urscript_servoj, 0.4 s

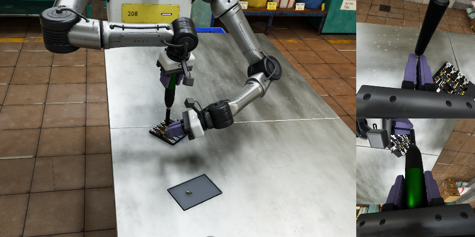R joints 87 13 -88 101 102 -97 69, 414 18 295, -25 -10 -96, 34 -94 0, 31. L joints 32 36 -59 99 -75 50 -72, 421 36 101, -12 -91 -41, -99 13 0, 4. Torso joints 375. Base. Camera 1389 -206 867, -79 21 -58, 20 98 9
servoj([1.5213, 0.2286, -1.5446, 1.7541, 1.7797, -1.7000, 1.1962]) # right
rq_move(171) # right
servoj([0.5510, 0.6233, -1.0269, 1.7261, -1.3024, 0.8701, -1.2535]) # left
rq_move(245) # left
set_torso([0.375])
set_base([0.000, 0.000, 0.0000])

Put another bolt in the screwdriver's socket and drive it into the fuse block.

servoj([1.4620, 0.2266, -1.4881, 1.7557, 1.7324, -1.7487, 1.2052]) # right
rq_move(255) # right
servoj([0.5459, 0.6223, -1.0222, 1.7223, -1.2929, 0.8709, -1.2662]) # left
rq_move(255) # left
set_torso([0.377])
